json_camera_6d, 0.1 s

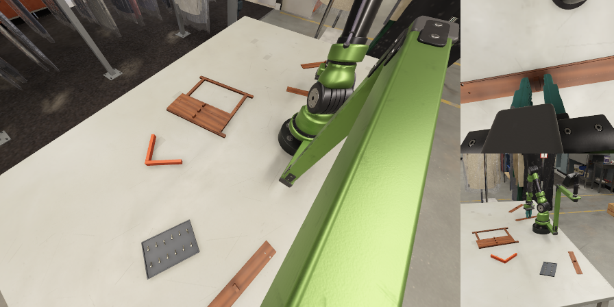R 418 -291 735, -1 48 88, 93 32 -17, 22. Camera 528, 0 -48 -88
{"arm": {"position": [0.418, -0.291, 0.735], "rotation": [0.364, -0.816, 0.450, 0.931, 0.323, -0.169], "gripper": 0.022}}

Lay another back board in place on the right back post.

{"arm": {"position": [0.418, -0.290, 0.739], "rotation": [0.365, -0.816, 0.448, 0.931, 0.323, -0.170], "gripper": 0.022}}
